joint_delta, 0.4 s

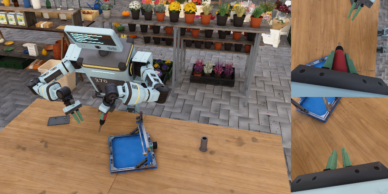R joints 88 46 -68 128 -113 66 11, 435 -72 86, 19 54 -82, 91 -40 -5, 17. L joints 116 39 -70 94 108 -94 140, 515 144 220, -14 -37 -92, -99 15 9, 31. Torso joints 360. Base. Camera 1747 778 1190, -81 -25 -53, -28 96 -2

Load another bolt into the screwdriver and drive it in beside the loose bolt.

R512609500545567597604497 L560461420479376414577469 B500500500
